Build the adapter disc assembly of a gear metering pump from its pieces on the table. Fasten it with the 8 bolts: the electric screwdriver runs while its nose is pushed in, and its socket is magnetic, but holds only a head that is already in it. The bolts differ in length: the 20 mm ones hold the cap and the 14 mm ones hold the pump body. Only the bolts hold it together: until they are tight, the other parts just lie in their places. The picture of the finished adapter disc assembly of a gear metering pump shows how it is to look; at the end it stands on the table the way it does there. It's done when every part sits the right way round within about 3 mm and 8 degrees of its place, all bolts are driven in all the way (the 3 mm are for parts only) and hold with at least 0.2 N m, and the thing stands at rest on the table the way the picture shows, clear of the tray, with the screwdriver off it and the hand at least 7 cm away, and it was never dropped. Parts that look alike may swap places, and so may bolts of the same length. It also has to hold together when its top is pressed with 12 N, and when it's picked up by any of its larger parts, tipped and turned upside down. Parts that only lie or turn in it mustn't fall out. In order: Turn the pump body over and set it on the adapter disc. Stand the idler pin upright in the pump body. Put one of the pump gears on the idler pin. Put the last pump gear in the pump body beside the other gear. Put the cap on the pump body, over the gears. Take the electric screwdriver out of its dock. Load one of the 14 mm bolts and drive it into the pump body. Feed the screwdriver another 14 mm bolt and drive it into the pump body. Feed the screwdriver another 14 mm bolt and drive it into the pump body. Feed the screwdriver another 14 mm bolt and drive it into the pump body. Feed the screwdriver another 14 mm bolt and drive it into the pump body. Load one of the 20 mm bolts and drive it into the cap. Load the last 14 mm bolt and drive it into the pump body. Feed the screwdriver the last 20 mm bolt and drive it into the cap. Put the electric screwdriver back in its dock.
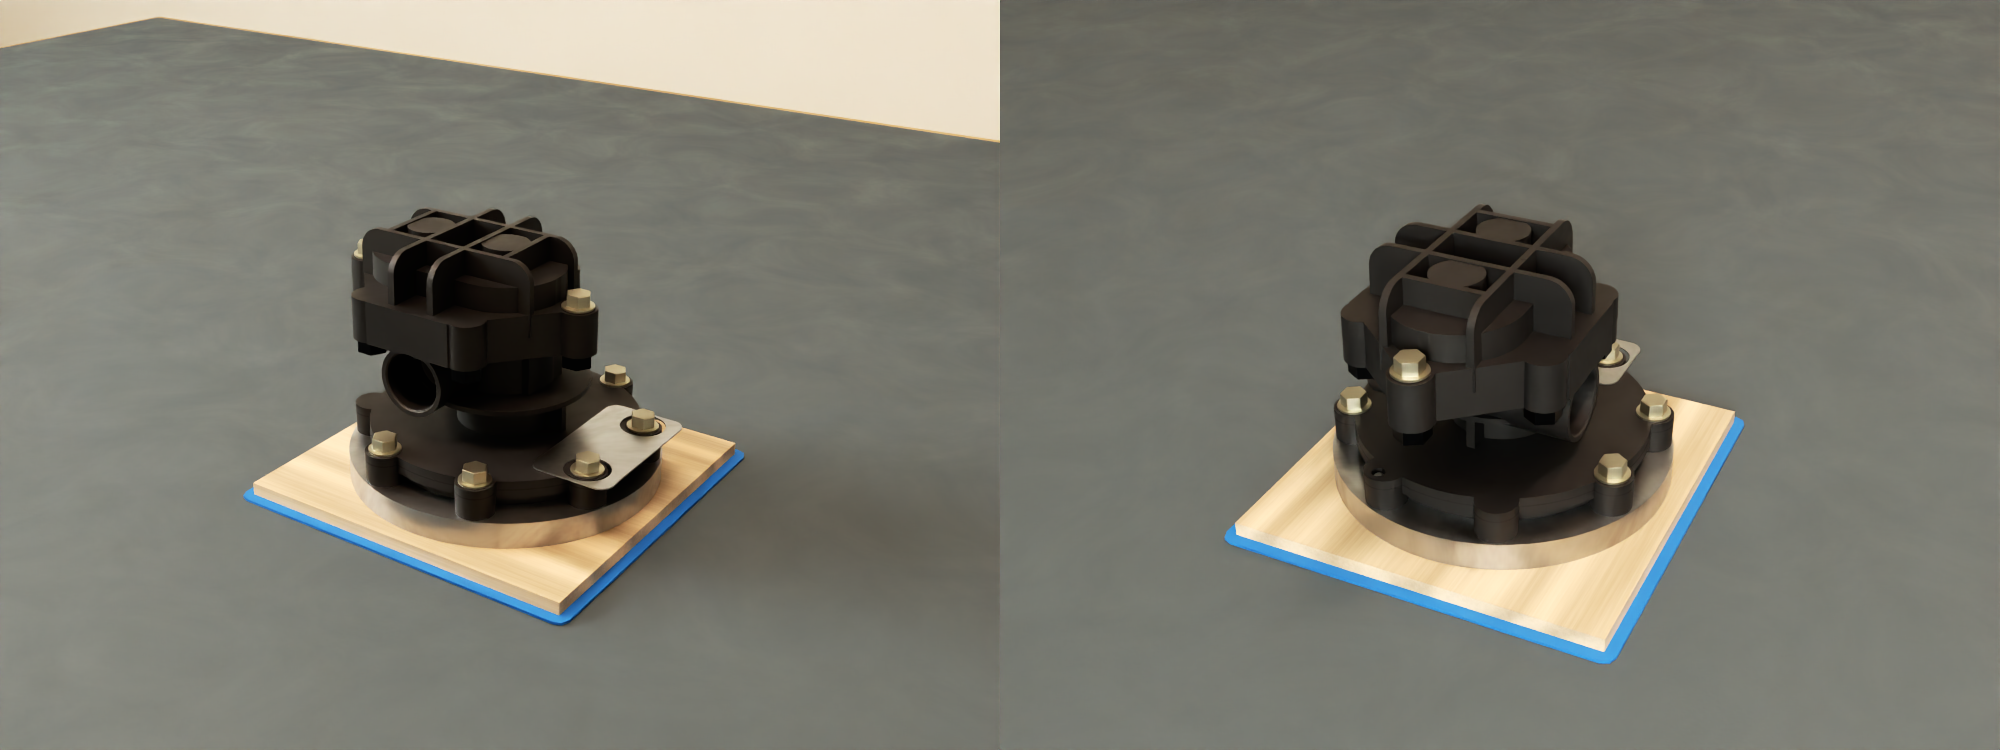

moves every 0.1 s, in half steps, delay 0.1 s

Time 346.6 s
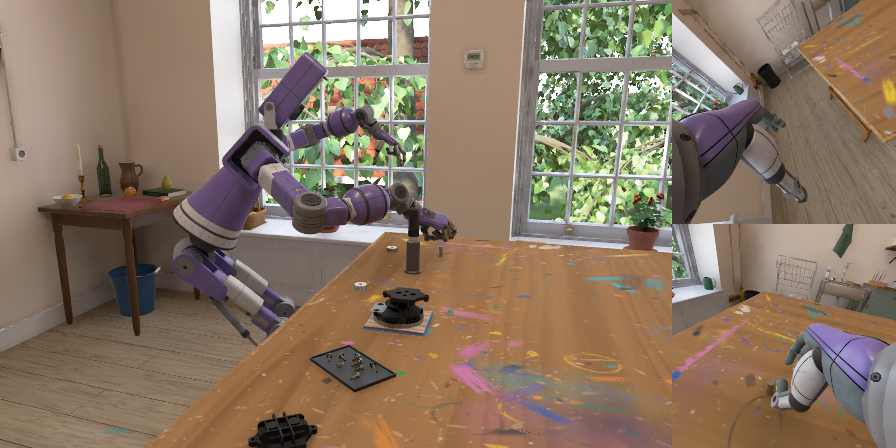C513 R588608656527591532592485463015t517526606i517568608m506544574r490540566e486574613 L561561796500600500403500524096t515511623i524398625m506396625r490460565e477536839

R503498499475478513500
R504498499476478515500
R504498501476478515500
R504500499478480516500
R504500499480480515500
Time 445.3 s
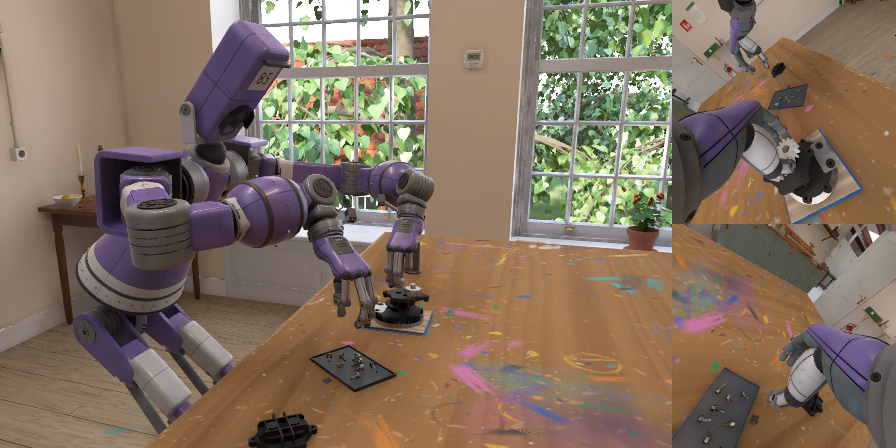C513 R508589463499600492552493415050t516514624i524580625m506580625r490540566e435546443 L536596532500600500534500594026t514473624i524431625m506432625r490457556e517552620

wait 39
Lt502485496i498508498m500507498
L501502504t501494498i499504499m500503499
L501504509501500498500t500499500i500501500m500501500e499494508
L503506511501498498500t500499500i500501500
L502506507m500501500
L501510503t501496500m501501500r501503510
L500510500t501492499i499503500m501503499r500502507
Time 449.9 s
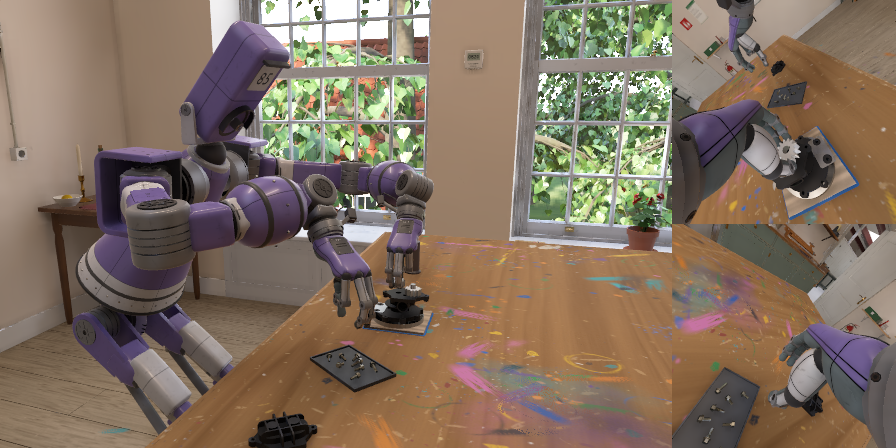C513 R508589463499600492552493415050t516514624i524580625m506580625r490540566e435546443 L537598534501600500533499594029t514475624i524431625m505432625r490457556e517552622

L500510500t501491498i499504499m501504498r500500502
L500510500t501493498i499504499r500500497
L501508498t500495499i499503499m500503499r500500497
L503506499t500496500i499502500m500502500r500499498
L503504499t500493499i499503500m500503500
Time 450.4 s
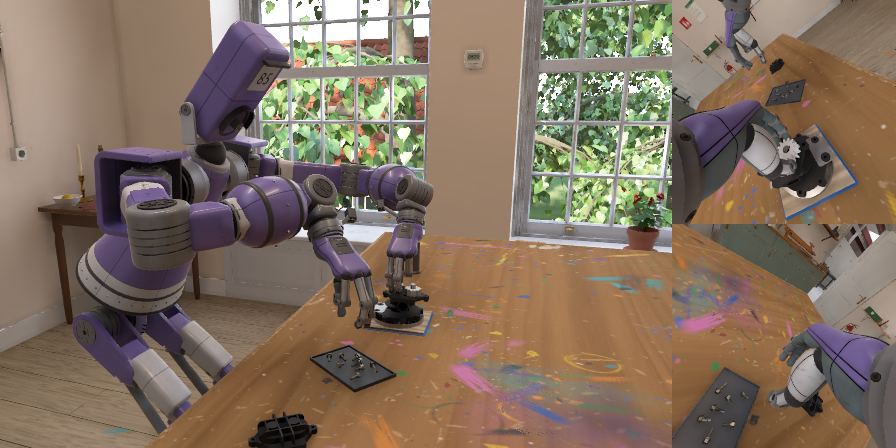C513 R508589463499600492552493415050t516514624i524580625m506580625r490540566e435546443 L537600534501600500533499594028t515475624i524431625m506432625r490459560e517553622

L503502499t501492498i499504499m500504499r500499498
L503500499t500494498i499503499m500503499
L503500499t500496499
L503500499t500498500i500502500r500500501
L503498499r500501502
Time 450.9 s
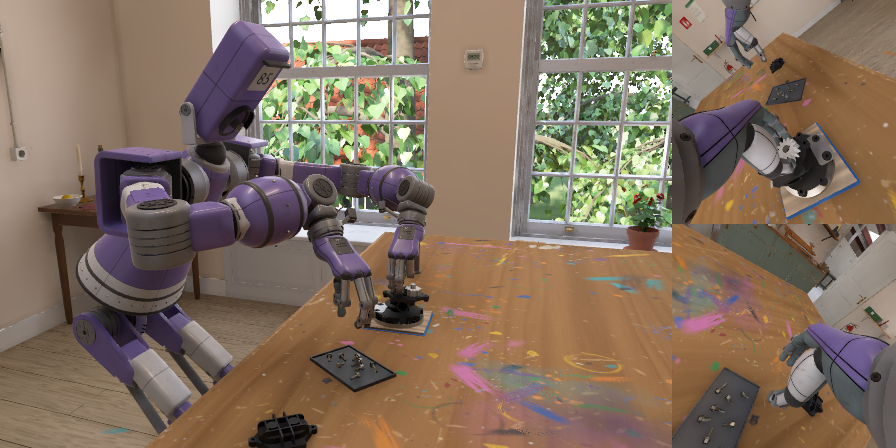C513 R508589463499600492552493415050t516514624i524580625m506580625r490540566e435546443 L538601534501600500533499594026t515473624i524431625m506433625r490458557e517553621

L502498501501498498500
L502500501i500501500r500501502
L500500500500500500500t500501500m500499500r500500502
L500500500r500500502
Lr500500502
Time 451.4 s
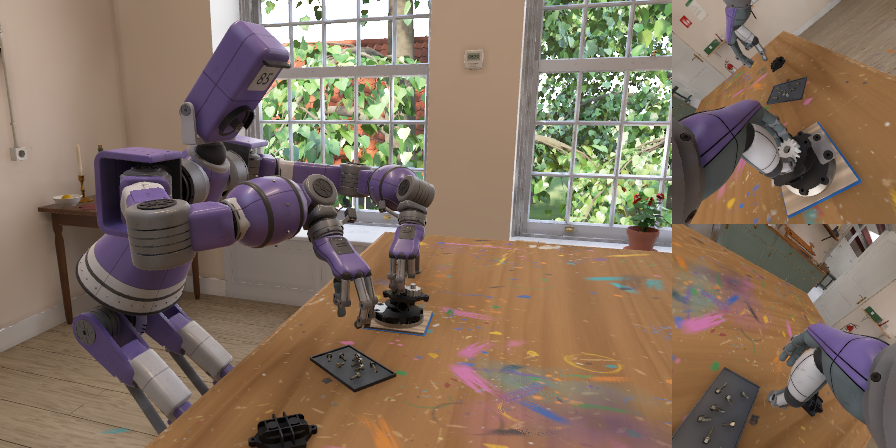C513 R508589463499600492552493415050t516514624i524580625m506580625r490540566e435546443 L538601534501600501533499594023t515471624i524433625m506434624r490459560e517553621

Lt500501500i500499500r500500502
Lr500500502
Lt500501500
hold
Lr500501501
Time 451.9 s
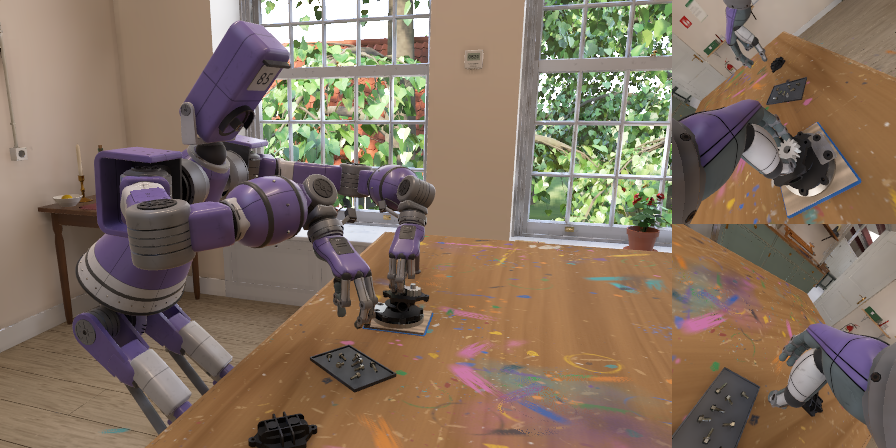C513 R508589463499600492552493415050t516514624i524580625m506580625r490540566e435546443 L538601534501600501533499594026t515473624i524432625m506433625r490459564e517553621

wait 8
Lm500499501
hold
hold
hold
hold
hold
hold
L501500498
hold
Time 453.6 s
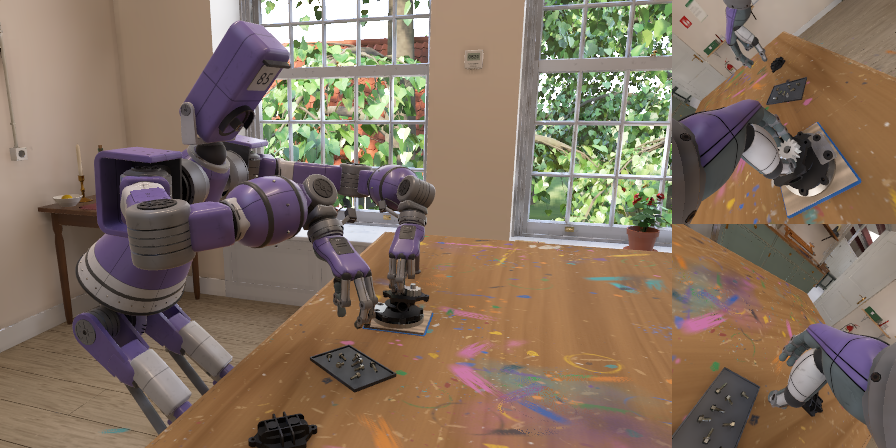C513 R508589463499600492552493415050t516514624i524580625m506580625r490540566e435546443 L538601534501600501533499594026t515473624i524432625m506432626r490460564e517553621

L501500498
L501500498
L501500498t500502501i500499500m500499500r500500501
Lt500505501i500495500m501495500
Lt500509500i500491500m501491500r500500502
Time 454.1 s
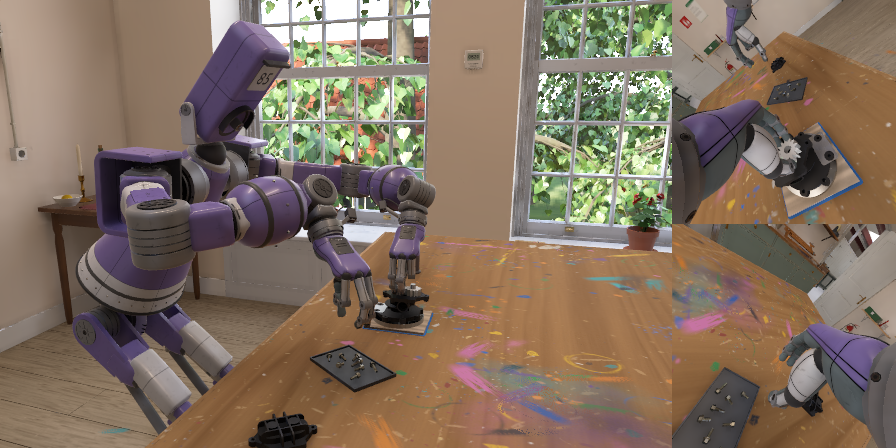C513 R508589463499600492552493415050t516514624i524580625m506580625r490540566e435546443 L538601533501600501533499594028t515474624i524432625m506432626r490460564e517553621

Lt500509500i500491500m500491500
hold
hold
hold
hold
L500490500
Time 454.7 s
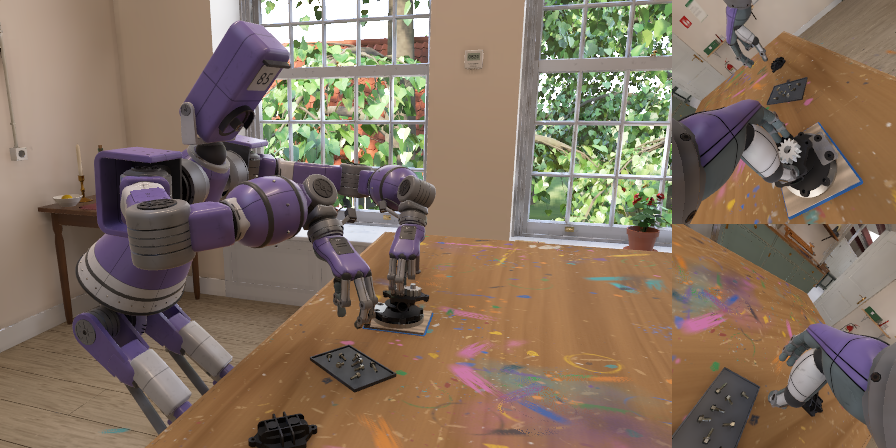C513 R508589463499600492552493415050t516514624i524580625m506580625r490540566e435546443 L538601533501600501533499594048t515484625i524422625m506421626r490460566e517553621

L499474497
L506460496
L515454494
L521458492
L523468493e506478481
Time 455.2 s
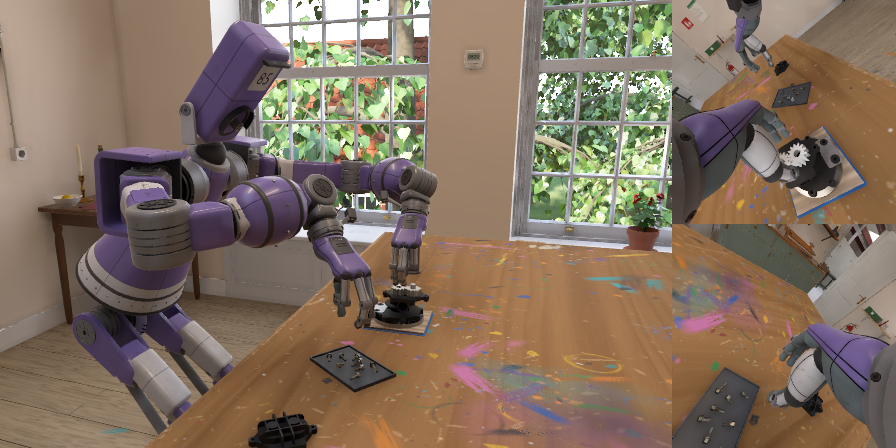C513 R507589463499600492552493415050t516514624i524580625m506580625r490540566e435546443 L540593532501600501533499594048t515484625i524422625m506421626r490460566e518550619

L516484495
hold
L503498499
hold
hold
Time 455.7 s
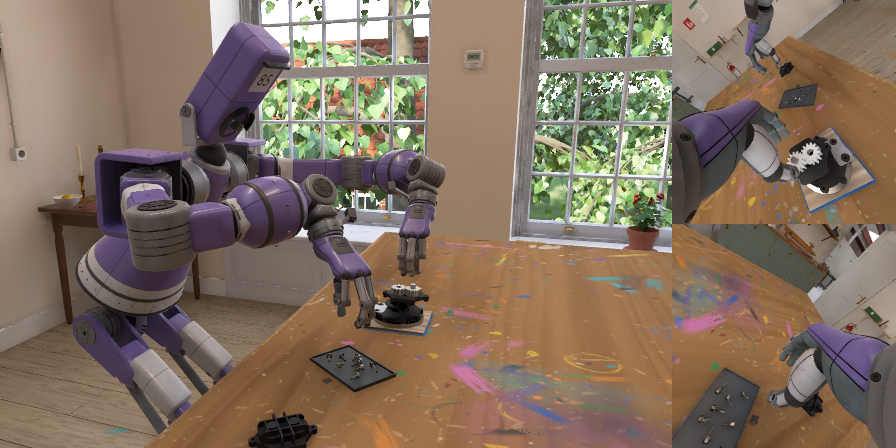C513 R508589463499600492552493415050t516514624i524580625m506580625r490540566e435547442 L543589531501600501533499594048t515484625i524422625m506421626r490460566e518547616

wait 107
Rt500498501i500502501m500498499
Rt500492501i498510502m499485493
Rt499483501i494519501m499471477
Rt500478499i493521498m500468459
Rt500482497i494515496m501480459
Ri498507497m501493475
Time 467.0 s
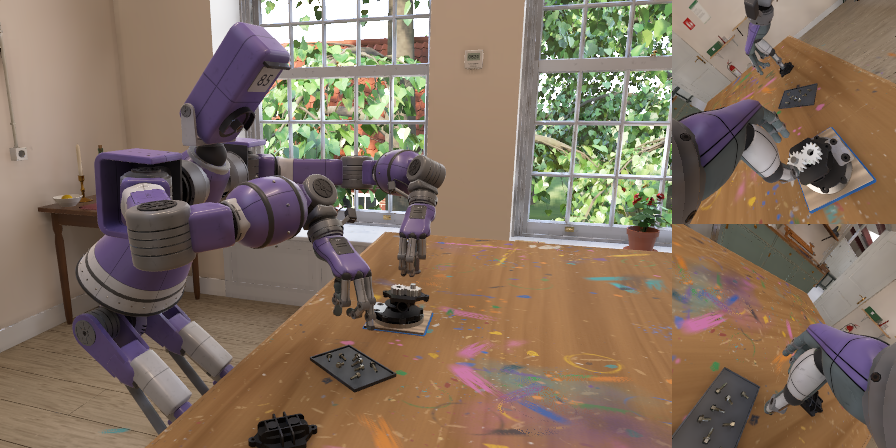C513 R508589463499600492552493415062t515498626i519599626m505551601r490540566e435547442 L543589531501600501533499594048t515484625i524422625m506421626r490460566e518547616

Rt500496499i498503499m501499490
Rm500500496
Ri499504499m500500498
hold
R498492499i500501500
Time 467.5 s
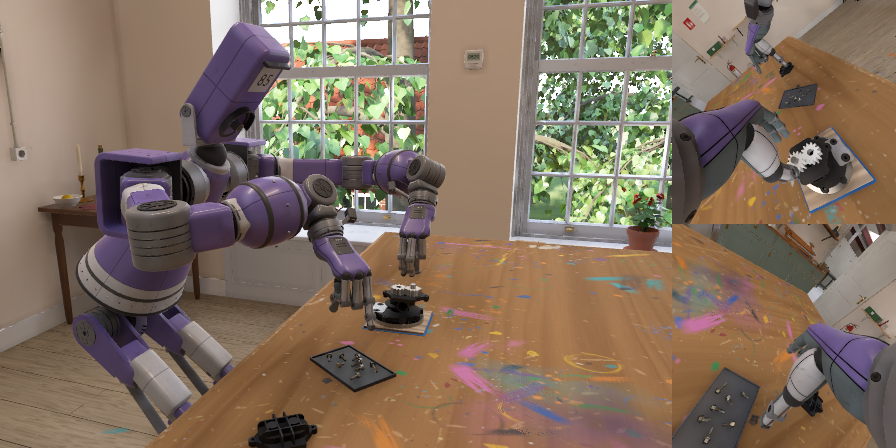C513 R508589463499600492552493415071t515488623i515605624m506544574r490540566e435547442 L543589531501600501533499594048t515484625i524422625m506421626r490460566e518547616

R497476497500502500500
R486478485501510498500t500506502i500493502
R469498465503522499500t500520504i500480504m500500498r500500498
R456516450503532499500t501532504i501470503m500500497r500500497
R449524445503536497500t501544500i502460498m500500497r500500497
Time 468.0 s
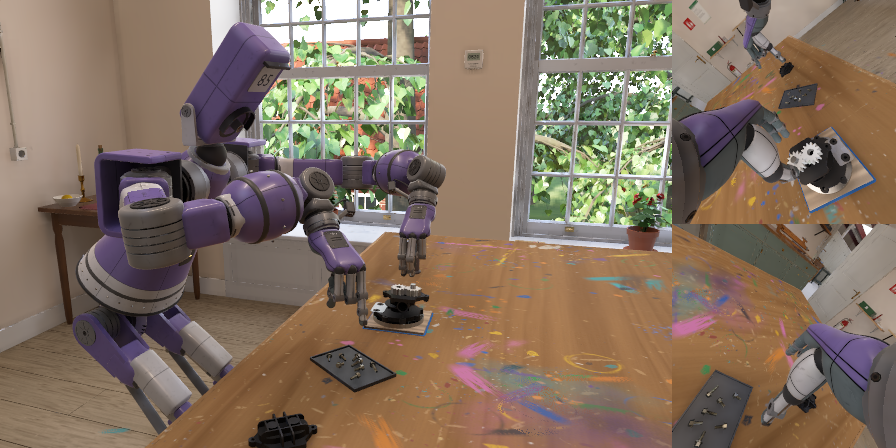C513 R504586460499600492545494411060t515494625i515595627m506544574r490540566e432546441 L543589531501600501533499594048t515484625i524422625m506421626r490460566e518547616

R449528445503536497500t501531499i502474497m500500497r500500497e454504487
R449530443503536499500t499495497i499508496m500500503r500500503
R449528443503538499500t499502498i498502499m500500503
R447530445503538499500t499496498i498506499m500500502r500500503
R449530445503536499500t500498499i500503500m500500501
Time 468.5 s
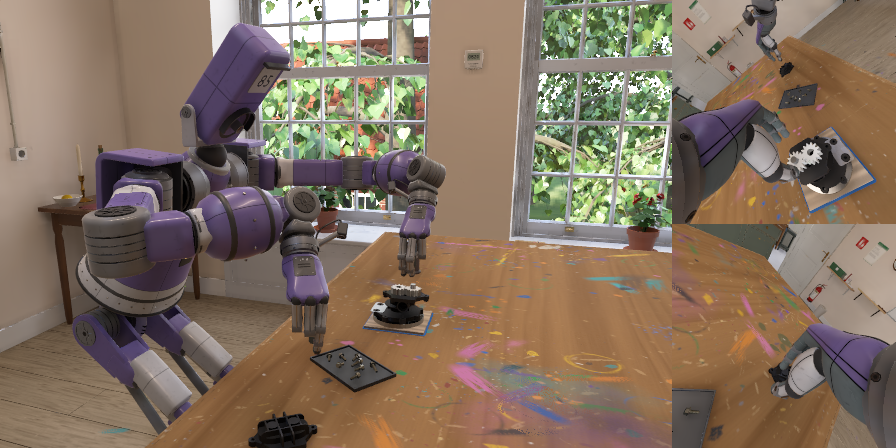C513 R490593444500600496512496401017t515524625i516569626m506544574r490540565e420548438 L543589531501600501533499594048t515484625i524422625m506421626r490460566e518547616

R449528443503536499500t500488500i500512500
R450528441503536499500t500483500i500516500
R450526446503536499500i500512500
R458524455503530499500e473494499
R469518465502522501500
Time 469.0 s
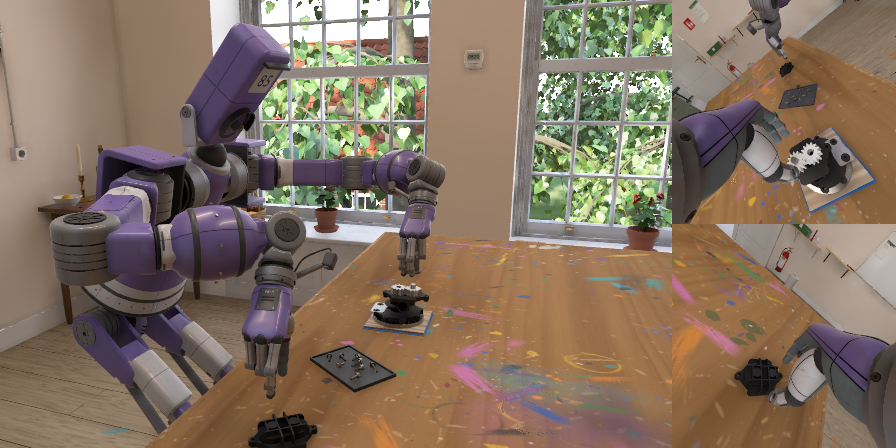C513 R476601429500600499477499403034t515513625i515581626m506544574r490540566e408550437 L543589531501600501533499594048t515484625i524422625m506421626r490460566e518548616

R481512475502514501500
R491506489
hold
hold
hold
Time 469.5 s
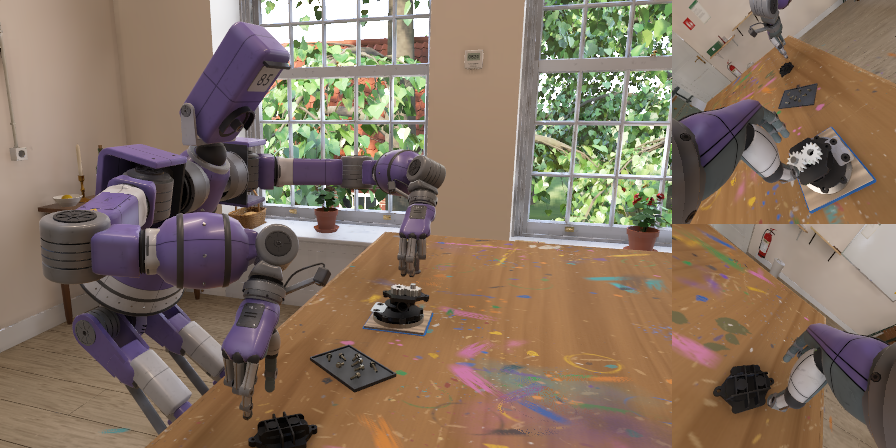C513 R471604424500600500466500406038t515510624i515583626m506544574r490540566e405549437 L543589531501600501533499594048t515484625i524422625m506421626r490460566e518547616

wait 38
R508504501
R520510502
R532520504500498500500
R537528504
R528534503498498499500
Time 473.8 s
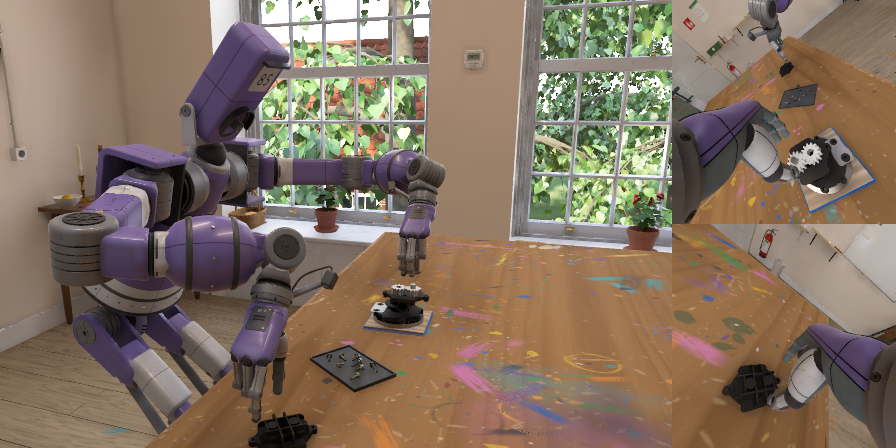C513 R475606424500600500467500406038t515510624i515583626m506544574r490540566e409551437 L543589531501600501533499594048t515484625i524422625m506421626r490460566e518547616

R514536502
R504532501
R500522500
R500514500
hold
